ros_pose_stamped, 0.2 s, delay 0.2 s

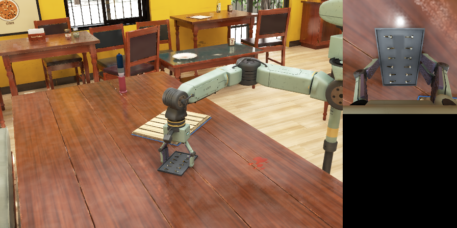R 774 -221 12, 1 0 -100, 64 -77 1, 97. Base. Camera 1225 836 690, -35 -85 -39, -92 40 -5
pose: {position: {x: 0.7742, y: -0.2214, z: 0.0121}, orientation: {x: 0.941, y: 0.339, z: 0.003, w: 0.002}}
gripper: {position: 0.0968}
base: {forward: 0.0000, left: 0.0000, turn_left: 0.000}

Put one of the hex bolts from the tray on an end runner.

pose: {position: {x: 0.7733, y: -0.2222, z: 0.0131}, orientation: {x: 0.941, y: 0.339, z: 0.001, w: 0.003}}
gripper: {position: 0.1059}
base: {forward: 0.0000, left: -0.0002, turn_left: 0.000}
